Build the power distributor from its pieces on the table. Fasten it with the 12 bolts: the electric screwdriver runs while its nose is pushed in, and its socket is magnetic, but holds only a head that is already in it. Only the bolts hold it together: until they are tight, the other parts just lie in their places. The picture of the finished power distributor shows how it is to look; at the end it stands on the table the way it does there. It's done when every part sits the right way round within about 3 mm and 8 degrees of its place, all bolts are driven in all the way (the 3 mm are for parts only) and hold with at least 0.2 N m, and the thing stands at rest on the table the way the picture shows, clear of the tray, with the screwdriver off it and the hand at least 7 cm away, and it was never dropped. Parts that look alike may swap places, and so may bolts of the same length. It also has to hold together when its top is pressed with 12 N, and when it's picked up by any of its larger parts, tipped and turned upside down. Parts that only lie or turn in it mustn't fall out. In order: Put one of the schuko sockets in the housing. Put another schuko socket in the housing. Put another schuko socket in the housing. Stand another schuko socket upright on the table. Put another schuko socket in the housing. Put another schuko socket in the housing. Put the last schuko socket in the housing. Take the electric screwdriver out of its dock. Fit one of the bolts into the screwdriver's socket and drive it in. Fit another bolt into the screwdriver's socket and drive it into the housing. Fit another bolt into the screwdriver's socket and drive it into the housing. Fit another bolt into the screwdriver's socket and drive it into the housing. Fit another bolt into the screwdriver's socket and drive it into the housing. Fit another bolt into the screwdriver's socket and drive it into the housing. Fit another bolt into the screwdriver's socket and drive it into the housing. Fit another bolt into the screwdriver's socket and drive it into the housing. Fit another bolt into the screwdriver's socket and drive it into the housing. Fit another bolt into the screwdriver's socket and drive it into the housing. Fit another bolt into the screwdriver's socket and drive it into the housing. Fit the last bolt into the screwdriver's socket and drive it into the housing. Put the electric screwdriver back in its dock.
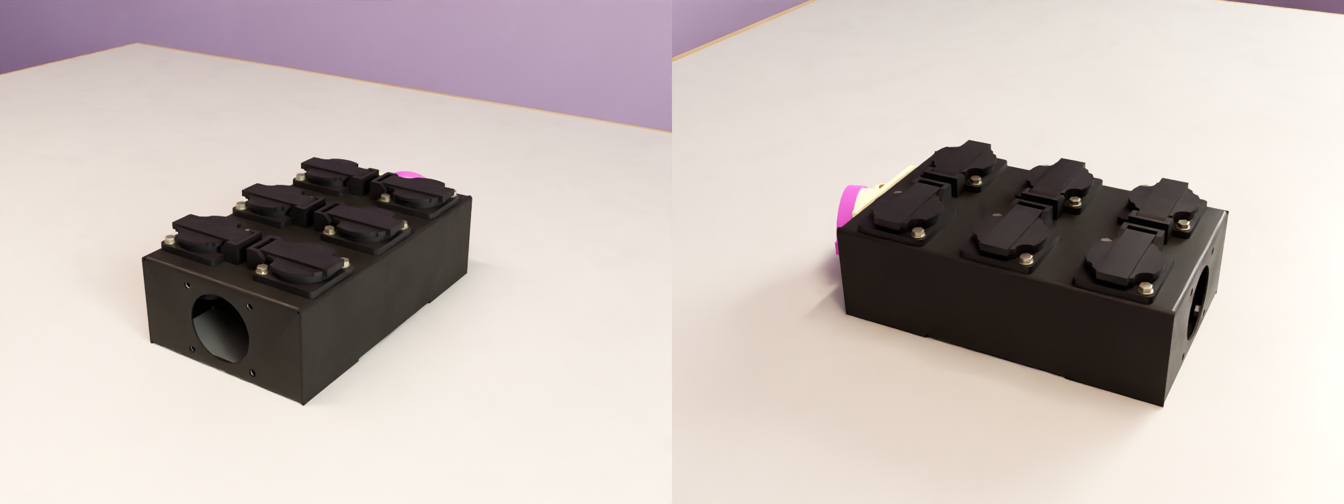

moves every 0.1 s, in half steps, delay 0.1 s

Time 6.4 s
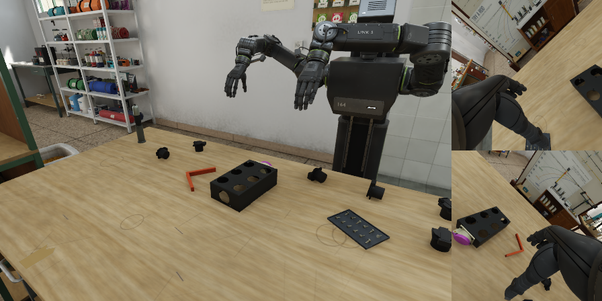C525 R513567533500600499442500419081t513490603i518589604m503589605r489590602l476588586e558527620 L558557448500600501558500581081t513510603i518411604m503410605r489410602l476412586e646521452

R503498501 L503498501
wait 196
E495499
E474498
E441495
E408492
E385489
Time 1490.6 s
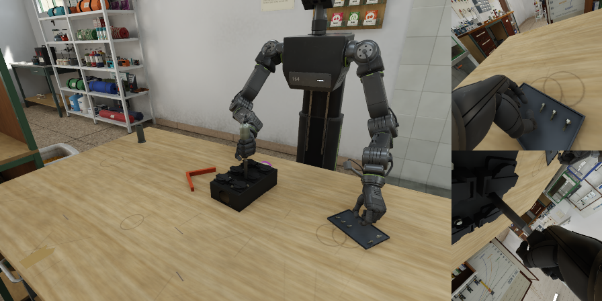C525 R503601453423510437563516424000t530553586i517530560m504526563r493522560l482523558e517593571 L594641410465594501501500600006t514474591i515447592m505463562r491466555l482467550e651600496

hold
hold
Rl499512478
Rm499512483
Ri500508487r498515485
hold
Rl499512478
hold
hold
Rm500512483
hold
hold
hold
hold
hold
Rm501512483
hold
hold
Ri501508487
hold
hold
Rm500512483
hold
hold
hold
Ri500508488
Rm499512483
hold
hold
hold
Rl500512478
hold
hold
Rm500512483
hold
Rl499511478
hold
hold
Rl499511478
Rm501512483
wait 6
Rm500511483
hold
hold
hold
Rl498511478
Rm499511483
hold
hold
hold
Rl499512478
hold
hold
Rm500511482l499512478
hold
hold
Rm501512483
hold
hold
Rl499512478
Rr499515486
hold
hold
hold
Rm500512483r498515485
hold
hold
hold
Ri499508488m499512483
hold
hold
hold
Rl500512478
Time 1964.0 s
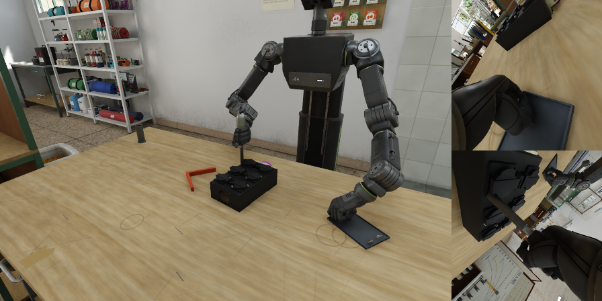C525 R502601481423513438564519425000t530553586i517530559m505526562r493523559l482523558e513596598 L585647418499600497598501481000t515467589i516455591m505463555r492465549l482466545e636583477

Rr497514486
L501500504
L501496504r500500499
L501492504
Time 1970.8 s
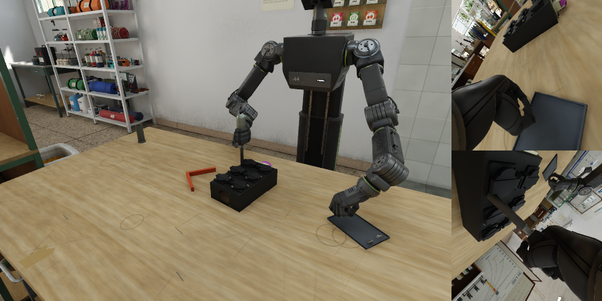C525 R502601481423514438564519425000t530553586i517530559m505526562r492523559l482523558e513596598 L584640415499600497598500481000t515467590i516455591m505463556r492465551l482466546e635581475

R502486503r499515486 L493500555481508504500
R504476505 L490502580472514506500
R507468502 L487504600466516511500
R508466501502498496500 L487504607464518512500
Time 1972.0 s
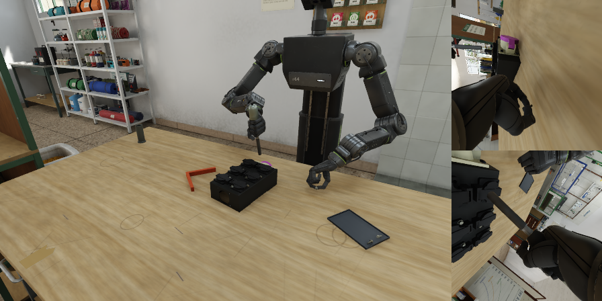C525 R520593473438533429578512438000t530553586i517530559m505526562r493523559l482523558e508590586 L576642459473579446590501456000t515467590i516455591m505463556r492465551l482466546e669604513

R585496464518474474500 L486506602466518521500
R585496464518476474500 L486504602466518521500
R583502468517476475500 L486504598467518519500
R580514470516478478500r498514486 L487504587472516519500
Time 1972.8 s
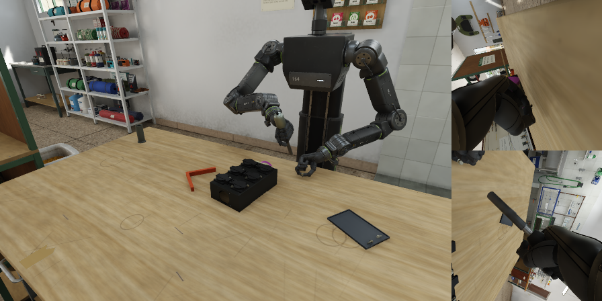C525 R546601461467558426592501460000t530553586i517530559m505526562r493523559l482523558e511587569 L572645484451554431582500442000t515467589i516455591m505463556r492465551l482466546e678603528

R540568487510490490500
R536566495507492492500 L502504503
R532560503505494494500 Lt501499500
R528552511 L501502502
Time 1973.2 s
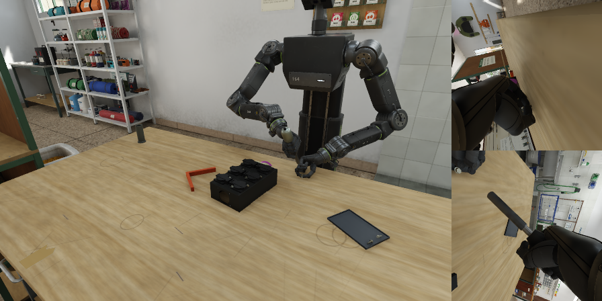C525 R553613460474563427594498465000t530553586i517530559m505526562r493523559l482523558e515588567 L572646485451554432581500442000t515467590i516455591m505463556r492465551l482466546e679603527

R525546517503498498500 L501502502
R523542521
R521536522
R519534523
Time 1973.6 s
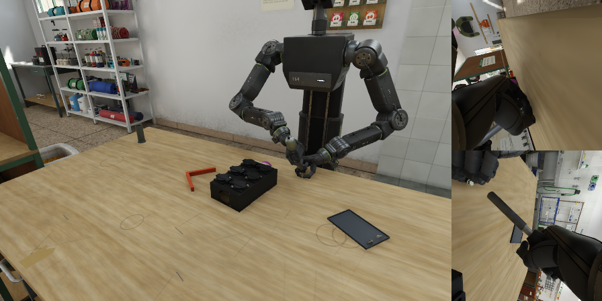C525 R557620462475565428594498466000t530553586i517530559m505526562r493523559l482523558e518592569 L572646485451554432581500442000t515467590i516455591m505463556r492465551l482466546e679603527

R514524519
hold
hold
hold
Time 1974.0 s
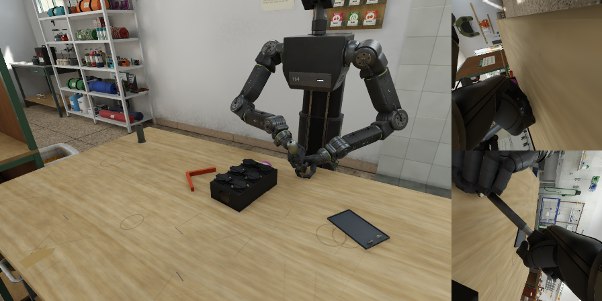C525 R558624464475564428594498466000t530553586i517530559m505526562r493523559l482523558e519594571 L572646485451554432581500442000t515467590i516455591m505463556r492465551l482466546e679603527

hold
hold
hold
hold
hold
hold
Lt501498499
hold
hold
hold
hold
hold
hold
hold
hold
Rm499513487
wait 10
Ri501507488
hold
hold
hold
hold
hold
hold
hold
hold
Ri500507488
Rm500514487
Lt501496498i500504498
Lt502495497i501505497m500500499r500500498l500500499
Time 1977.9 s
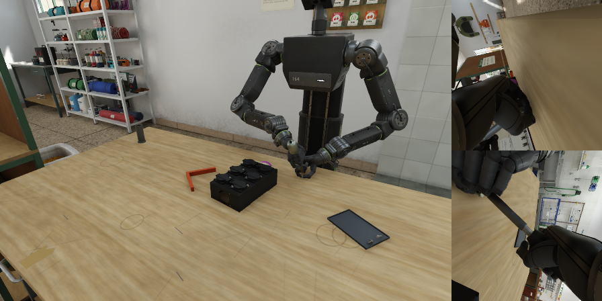C525 R558624464475565428594498466000t530553586i517530559m505526562r493523559l482523558e519594571 L572646485451554432581500442000t515467590i516455591m505463556r492465551l482466546e679603527

Lt502494497m500500498l500499498
L500498503
Lm500500498r500499498l500499498
hold
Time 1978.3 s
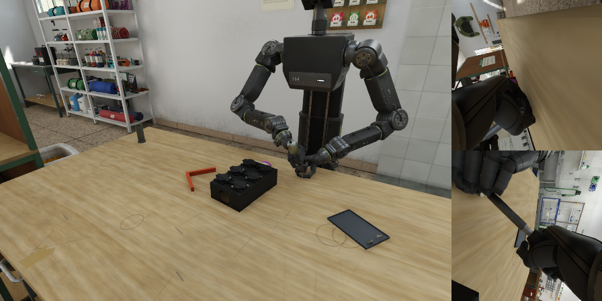C525 R558624464475565428594498466000t530553586i517530559m505526562r493523559l482523558e519594571 L572646485451554432581500442000t515466590i516455591m505463554r492465548l482465544e679603527

hold
hold
Lm500499499
hold
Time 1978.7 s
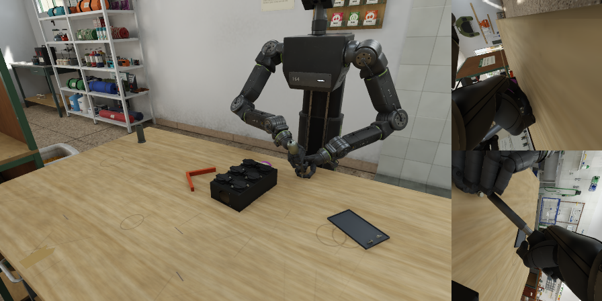C525 R558624464475565428594498466000t530553586i517530559m505526562r493523559l482523558e519594571 L572646485451554432581500442000t515466590i516455591m505462553r492464547l481465543e679603527

hold
hold
hold
hold
hold
hold
hold
hold
hold
hold
hold
hold
hold
hold
hold
Rr498514485
hold
hold
hold
hold
hold
hold
hold
hold
hold
Rr498515486
hold
hold
hold
hold
hold
hold
hold
hold
hold
hold
hold
hold
hold
hold
hold
hold
Ri501507488
hold
hold
hold
hold
hold
hold
hold
Ri500507488
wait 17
Rl500512478
hold
hold
hold
hold
Rl499511478
hold
hold
Rl499511478
hold
hold
hold
Rl498511478
Rm499513487
hold
hold
hold
hold
Rr499515486
Rl499512478
hold
hold
hold
hold
Rl499512478
Rr498515486
hold
hold
hold
Rm500513487
Rr497515486
hold
hold
hold
Ri501507488
hold
hold
hold
Rr499515486
hold
hold
hold
hold
Ri500507488
hold
hold
hold
hold
Rr497514486
Rl499511478
hold
hold
hold
hold
hold
Rr499515486
hold
R504496505500500503500
R510490510491500514500
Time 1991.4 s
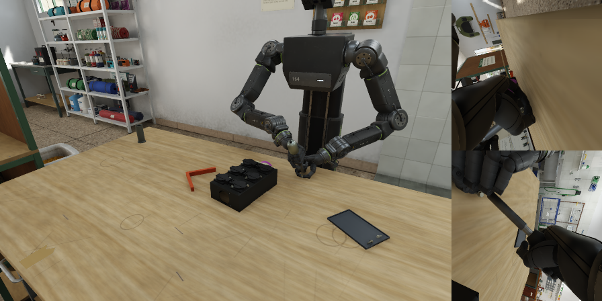C525 R559624464475564428594498466000t530553586i517530559m505526562r493523559l482523558e519594571 L572646485451554432581500442000t515466590i516455591m505462553r492464547l481465543e679603527

R516482515482500523500
R521476522475502533500e537538533
R522476523472504536500
R521478522473504535500 L501498502
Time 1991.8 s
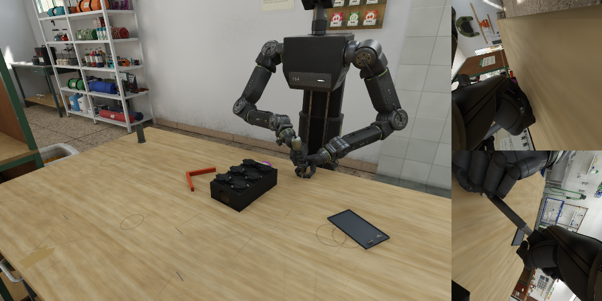C525 R561621467465550421593509465000t530553586i517530559m505526562r493523559l482523558e523599575 L572646485451554432581500442000t515466590i516455591m505462553r492464547l481465543e679603527

R520482520477504529500
R515486514484502522500
R510492510488502514500
hold
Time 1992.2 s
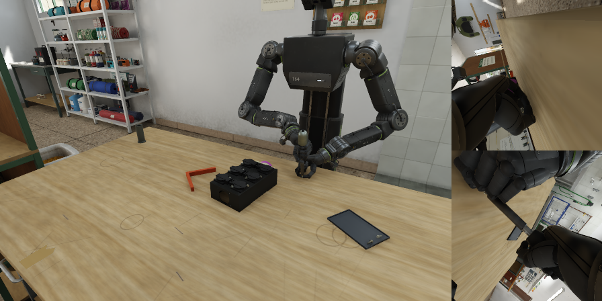C525 R564618469458535416591519462000t530553586i517530559m505526562r493523559l482523558e529603579 L572646485451554432581500442000t516466590i516455591m505462553r492464547l481465543e679603527

R504498505
hold
R501500504r497514486
hold
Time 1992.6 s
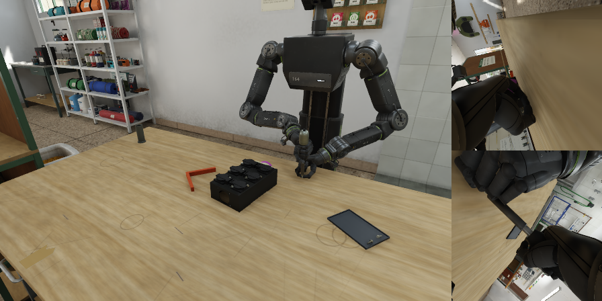C525 R564618469457534416590519462000t530553586i517530558m505526562r492523559l482523558e530603580 L572646485451554432581500442000t516466590i516455591m505462553r492464547l481465543e679603527

R500500503
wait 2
Rm500514487
hold
Rr499514486
Li500505498
hold
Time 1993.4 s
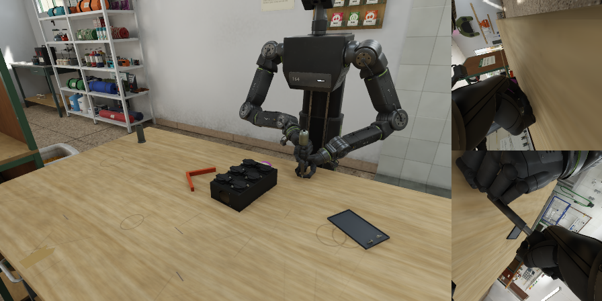C525 R564618469457534416590519462000t530553586i517530558m505526562r493523559l482523558e530603580 L572646485451554432581500442000t516466590i516455591m505462553r492464547l481465543e679603527

hold
hold
hold
hold
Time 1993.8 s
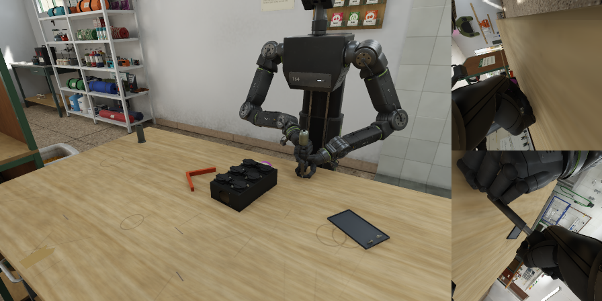C525 R564618469457534416590519462000t530553586i517530558m504526562r493523559l482523558e530603580 L572646485451554432581500442000t516467590i516455591m505462552r492464547l481465543e679603527

hold
hold
hold
Rr498514486
hold
hold
hold
hold
Rm499514487
Ri501507488
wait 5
Li501505497
hold
hold
Ri500507488
hold
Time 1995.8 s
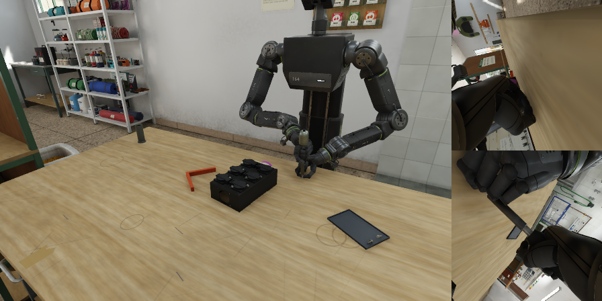C525 R564618469457534416590519462000t530553586i517530558m504526562r492523559l482523558e530603580 L572646485451554432581500442000t516467590i516455591m505462552r492464547l481465543e679603527

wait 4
Rr497514486
hold
hold
Lt500494497
hold
Rm500514487r499514486
hold
hold
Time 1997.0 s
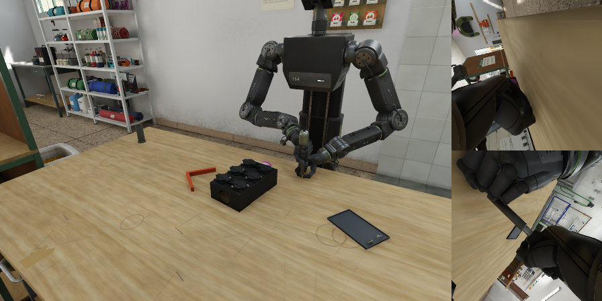C525 R564618469457534416590519462000t530553586i517530558m505526562r493523559l482523558e530603580 L572646485451554432581500442000t515467590i516455591m505462552r492464547l481465543e679603527

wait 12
Ri501507488
hold
hold
hold
hold
hold
hold
Lt500494496
hold
Ri500507488
hold
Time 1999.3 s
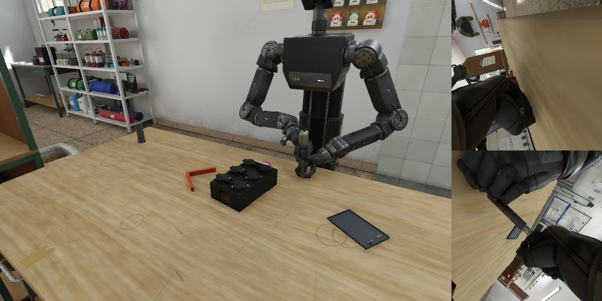C525 R564618469457534416590519462000t530553586i517530558m505526562r492523559l482523558e530603580 L572646485451554432581500442000t515467590i516455591m505462552r492464547l481465543e679603527

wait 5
Rr497514485
hold
hold
hold
hold
Rr498514486
R502500503
hold
R502502503r499515486 Li501505498
hold
R501500504
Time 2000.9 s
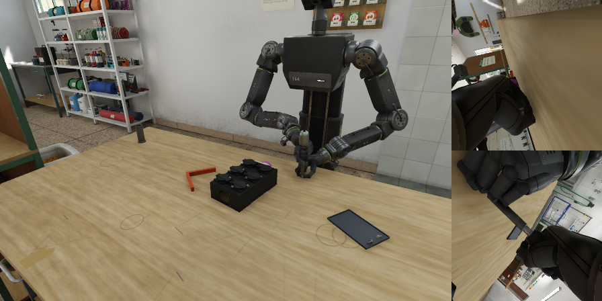C525 R564619469457534416590519462000t530553586i517530558m505526562r493523559l482523558e530604580 L572646485451554432581500442000t515466590i516455592m505462552r492464547l481465543e679603527

R500500503 Li501505497
hold
R500500503
R500500503
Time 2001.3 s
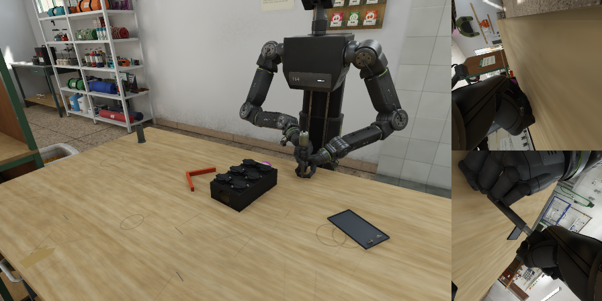C525 R564619469457534416590519462000t530553586i517530558m505526562r493523559l482523558e530604581 L572646485451554432581500442000t515466590i516455591m505462552r492464547l481465543e679603527

R500502503
R500504503
hold
R500504503
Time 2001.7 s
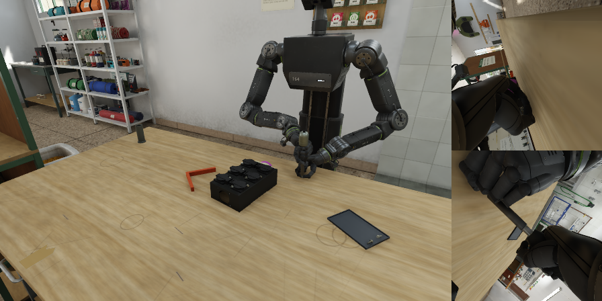C525 R564619469458535416590519462000t530553586i517530558m505526562r493523559l482523558e530603580 L572646485451554432581500442000t515466590i516455592m505462552r492464547l481465543e679603527

R500504503500500500500
hold
hold
R503502500
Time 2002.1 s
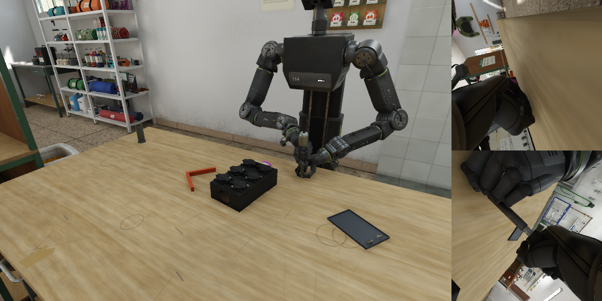C525 R564620470458535416591519462000t530553586i517530558m505526562r493523559l482523558e529603580 L572646485451554432581500442000t515466589i516455592m505462552r492464547l481465543e679603527

hold
R504502502r497514486
R501502504
hold
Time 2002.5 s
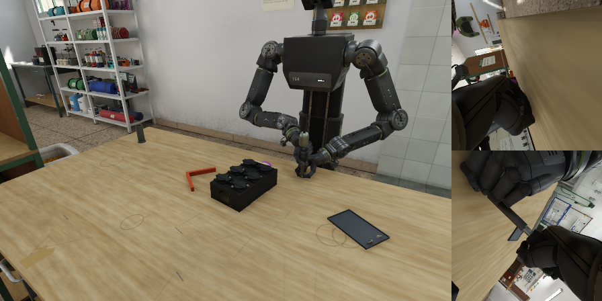C525 R564620469458535416591519462000t530553586i516530558m505526562r492523559l482523558e529603580 L572646485451554432581500442000t515466589i516455592m505462552r492464547l481465543e679603527

R499504506
hold
R498504504
R498502501i501507488r499514486 Lt502495497
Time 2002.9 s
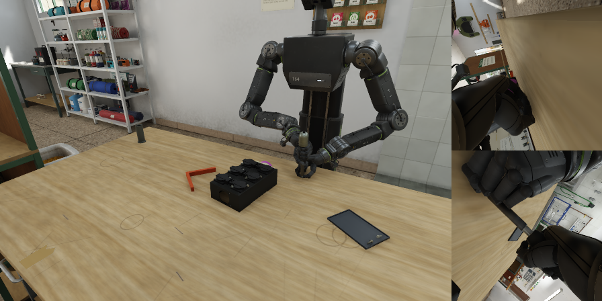C525 R564620470458535416591519462000t530553586i516530558m505526562r492523559l482523558e530603581 L572646485451554432581500442000t515466590i516455591m505462552r492464547l481465543e679603527

R498502501
R500502500
R503502500
Lt501494497
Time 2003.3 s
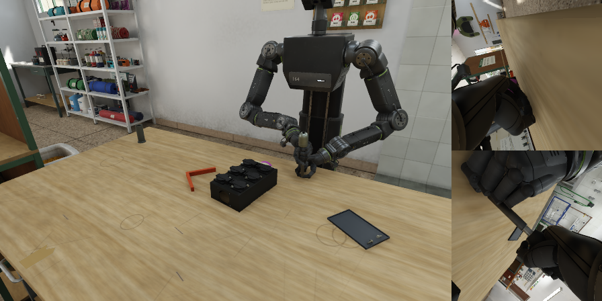C525 R564620469458535416591518462000t530553586i517530558m505526562r493523559l482523558e530604580 L572646485451554432581500442000t515467590i516455591m505462552r492464547l481465543e679603527

R502500503
R501502504
R499502506
hold
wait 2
